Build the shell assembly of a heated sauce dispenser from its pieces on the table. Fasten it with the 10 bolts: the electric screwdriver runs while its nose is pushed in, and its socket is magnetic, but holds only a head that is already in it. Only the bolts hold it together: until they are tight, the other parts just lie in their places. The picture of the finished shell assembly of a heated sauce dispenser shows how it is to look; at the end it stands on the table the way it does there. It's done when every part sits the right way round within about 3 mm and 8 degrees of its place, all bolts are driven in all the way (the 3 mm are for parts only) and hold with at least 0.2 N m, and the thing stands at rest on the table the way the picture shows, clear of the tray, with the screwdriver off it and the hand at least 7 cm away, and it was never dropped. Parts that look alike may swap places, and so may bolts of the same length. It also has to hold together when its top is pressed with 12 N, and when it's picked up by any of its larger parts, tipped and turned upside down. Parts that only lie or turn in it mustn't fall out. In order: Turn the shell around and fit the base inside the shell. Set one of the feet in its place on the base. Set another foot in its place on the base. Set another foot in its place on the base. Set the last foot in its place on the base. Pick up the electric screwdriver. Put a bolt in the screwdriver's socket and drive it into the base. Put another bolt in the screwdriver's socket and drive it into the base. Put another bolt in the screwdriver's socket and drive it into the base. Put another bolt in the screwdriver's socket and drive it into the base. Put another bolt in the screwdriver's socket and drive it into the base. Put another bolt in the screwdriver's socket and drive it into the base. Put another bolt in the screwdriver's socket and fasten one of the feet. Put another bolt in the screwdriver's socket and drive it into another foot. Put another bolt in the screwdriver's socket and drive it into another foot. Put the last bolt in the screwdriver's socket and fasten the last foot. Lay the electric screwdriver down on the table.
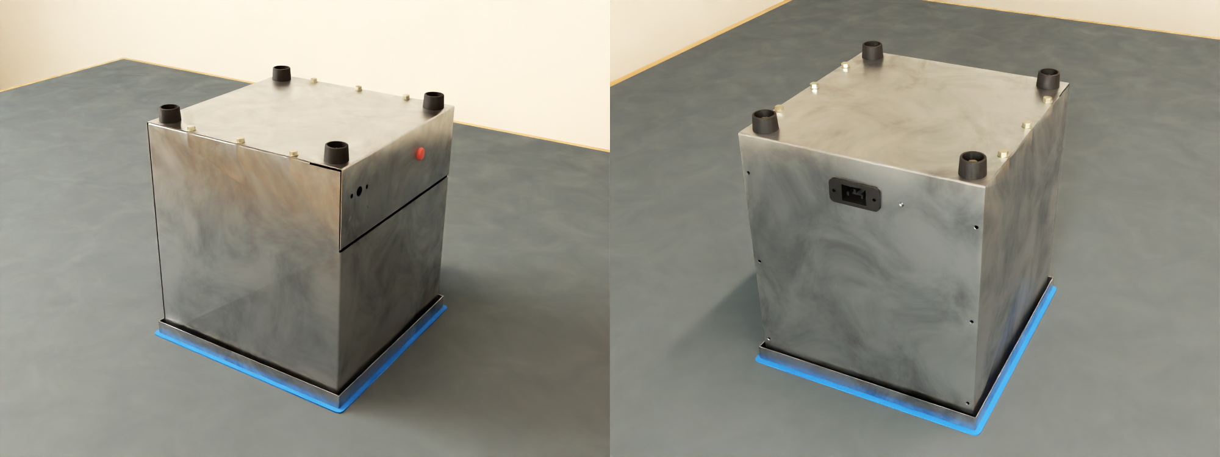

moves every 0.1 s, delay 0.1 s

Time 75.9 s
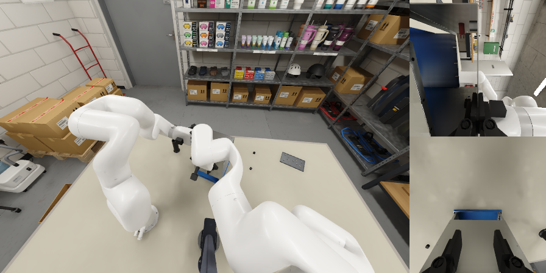C547 R498654340502600504409500541048e540590240 L494638372591500459500400502000e435566322

L500506502
L500506501
L500506501
L500505500
L500506500
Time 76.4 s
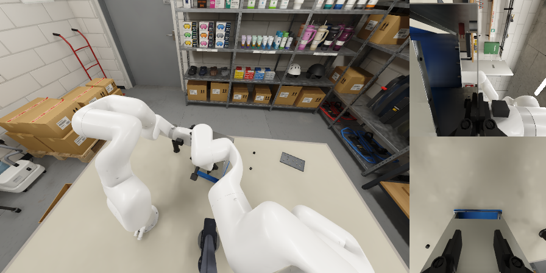C547 R498654340502600504409500541048e540590240 L494640372591500459500400501000e436567323

L500506500501500498500
L500507499
L500507499
L500507499
L500507499502500499500
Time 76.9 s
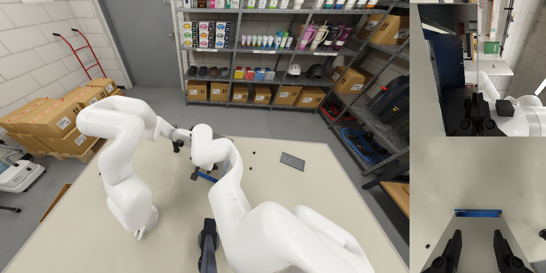C547 R498654340502600505409500541048e540590240 L494643372591499459500400501000e437568325

L501506498502501499500
L501507498
L501507498
L500507499
L500506499
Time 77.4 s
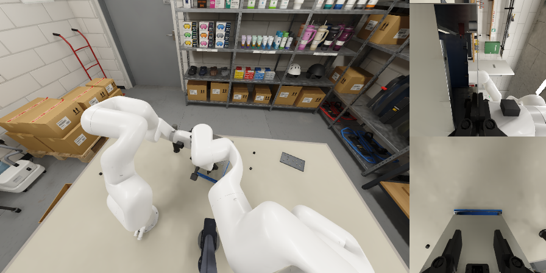C547 R498654340502600504409500541048e540590240 L494647371591499459500400501000e438569327

L500504499
hold
hold
hold
hold
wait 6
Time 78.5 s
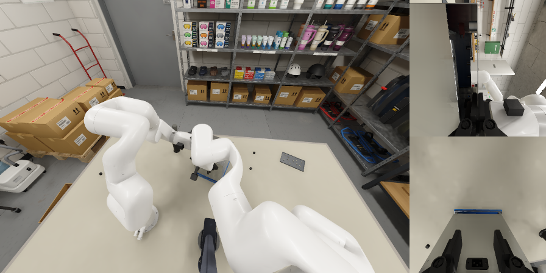C547 R498654340502600504409500541048e540590240 L494648371591499459499400500000e439570328

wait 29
R501500502
R502500504
R503500507
R504500508
R505500509
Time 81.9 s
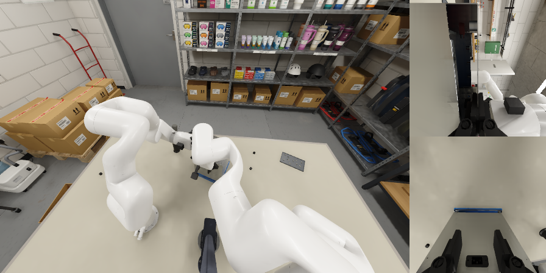C547 R498654341502600504409500541048e540590241 L494648371591499459499400500000e439570328

R505500507
R503500506
R502500504
hold
hold
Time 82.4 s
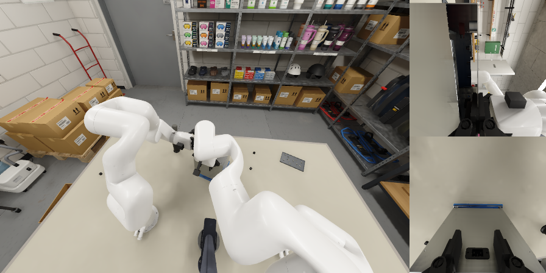C547 R500654345502600504409500541048e539589243 L494648371591499459500400500000e439570328

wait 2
L500499500502501498500
hold
R501500501
R501500502
R501500502
R501500502
R501500502
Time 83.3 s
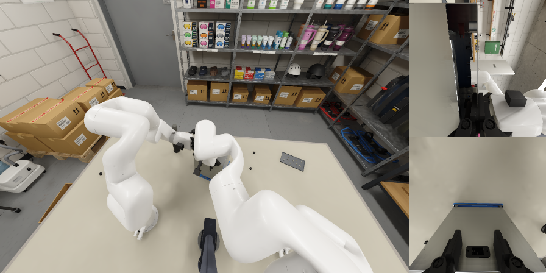C547 R501654345502600504409500541048e539588243 L494648371591499459499400500000e439570328

R501500502
R501500501
R501500502
hold
R500500500 L500499500500500499500
L500499500501501499500
